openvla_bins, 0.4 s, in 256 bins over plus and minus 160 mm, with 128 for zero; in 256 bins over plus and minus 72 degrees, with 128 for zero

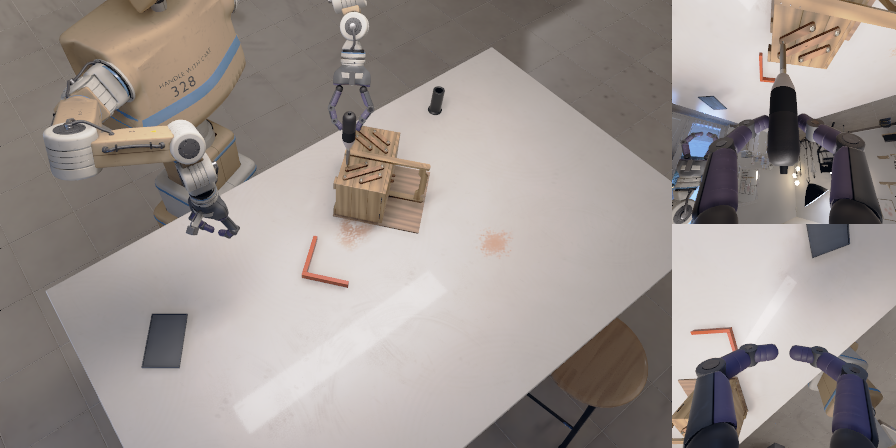R -285 22 1329, 0 55 84, -94 -28 19, 11, tips 0 -14 130, 0 13 130. L 34 -251 1404, -4 94 33, 100 5 -1, 28, tips 0 22 145, 0 -23 146. Base. Camera 2135, 0 -55 -84

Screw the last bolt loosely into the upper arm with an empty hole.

128 128 128 128 128 128 22 128 128 128 128 128 128 128 132 128 128 128 128 26 128 128 128 128 128 128 128 128 128
